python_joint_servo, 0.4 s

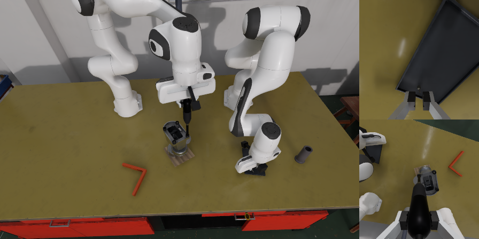R joints 8 -6 35 114 3 70 27, 446 12 397, 1 0 -100, 25 -97 1, 32. L joints 8 24 -2 142 3 15 23, 526 320 32, 0 0 -100, -35 94 0, 11. Camera 969 -6 884, -67 -2 -74, 2 100 -4
right.servo_j([0.134, -0.096, 0.614, 1.993, 0.054, 1.223, 0.471])
right.gripper.move(0.032)
left.servo_j([0.135, 0.416, -0.038, 2.471, 0.059, 0.253, 0.397])
left.gripper.move(0.011)

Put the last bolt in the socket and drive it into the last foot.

right.servo_j([0.135, -0.095, 0.614, 2.010, 0.053, 1.203, 0.472])
right.gripper.move(0.000)
left.servo_j([0.126, 0.457, -0.029, 2.464, 0.055, 0.220, 0.375])
